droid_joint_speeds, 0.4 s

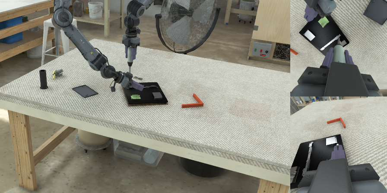R joints 14 28 -60 57 1 19 31, 480 -140 866, 63 63 -46, 70 -71 0, 2. L joints 70 -3 -114 84 -66 -18 87, 334 -59 993, 0 0 -100, -100 0 0, 35. Torso joints 684. Base. Camera 1470 -1508 1663, -51 73 -45, 80 60 6

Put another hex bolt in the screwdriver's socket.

[0.00, 0.00, 0.00, 0.00, 0.00, 0.00, 0.00, 1.00, -0.05, -0.02, -0.03, -0.08, 0.05, -0.01, -0.06, 1.00, 0.000, 0.000, 0.000, 0.000]
